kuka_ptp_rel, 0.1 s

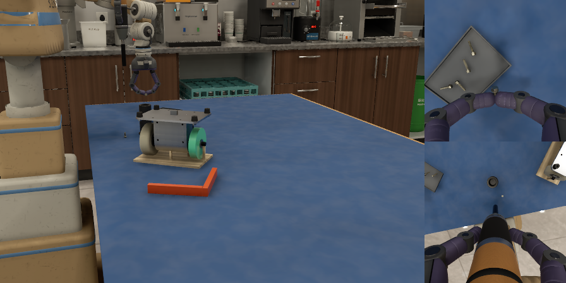R joints 140 2 -107 107 -58 42 -54, 295 -53 1118, 0 0 -100, -26 -96 0, 30, tips 0 -24 146, 0 23 146. L joints 81 28 -101 89 -74 -9 151, 397 231 834, 1 0 -100, -100 0 -1, 0, tips 0 7 130, 0 -7 130. Torso joints 536. Base. Camera 155 -1482 1139, 27 92 -27, 96 -28 0

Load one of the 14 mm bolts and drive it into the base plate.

R: PTP_REL {A1 0.03, A2 -0.01, A3 0.00, A4 -0.05, A5 -0.01, A6 0.05, A7 -0.03}
R: GRIP(15.2)
L: PTP_REL {A1 1.04, A2 0.96, A3 -0.83, A4 4.22, A5 0.08, A6 -0.41, A7 -5.66}
